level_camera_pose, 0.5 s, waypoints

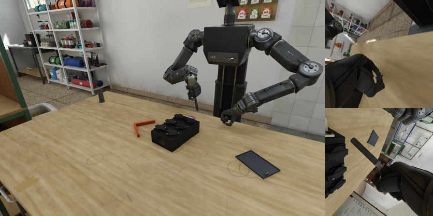R 115 363 890, -60 36 -72, 79 13 -59, 0, tips 30 54 86, 17 30 58, 5 26 62, -7 23 59, -18 23 58. L 328 556 932, -31 93 -18, 47 -1 -88, 0, tips 14 -34 90, 16 -46 91, 5 -37 56, -8 -35 50, -18 -34 45. Base. Camera 577, -2 42 91, 100 5 0
R529591472440536428579513441000t500500500i500500500m500500500r500500500l500500500 L582639483469593482547499412000t500500500i500500500m500500500r500500500l500500500 B500500500

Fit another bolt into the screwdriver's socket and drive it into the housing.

R544593464463556425591503458000t499502499i500507488m500513487r498514486l499511479 L574639484450568447572500431000t500499500i500503499
